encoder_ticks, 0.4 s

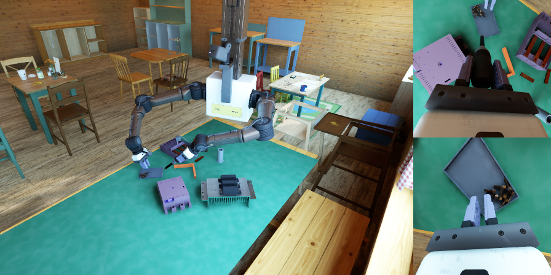R joints 71 61 -93 84 104 -63 108, 520 -388 51, -1 35 -94, 100 -3 -2, 12. L joints 91 13 -106 88 110 -32 -26, 527 -127 193, 2 -71 -71, -100 -2 0, 37. Torso joints 303. Base. Camera 1535 409 1024, -80 -30 -53, -36 93 0
2852,2746,992,3009,3230,1334,3273,12,3087,2198,844,3053,3303,1685,1752,37,303,0,0,2048

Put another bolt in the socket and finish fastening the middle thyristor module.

2883,2726,967,3000,3166,1302,3445,10,3194,2271,823,3085,3339,1499,1715,0,301,0,0,2048
